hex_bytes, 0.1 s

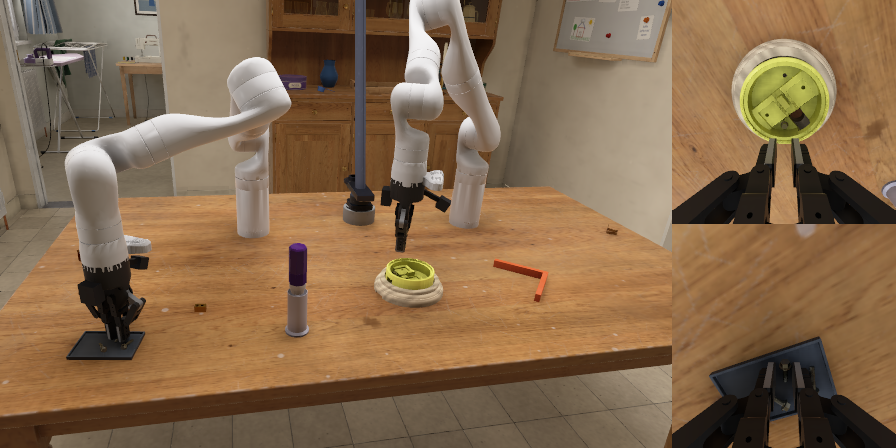R -388 548 754, 0 100 1, 95 0 -30, 16. L 168 454 993, -1 100 0, -23 0 -97, 14. Camera 578, 2 39 92, 100 -4 0

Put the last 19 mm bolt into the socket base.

7D7802800800800800D00800800800800800800D5E
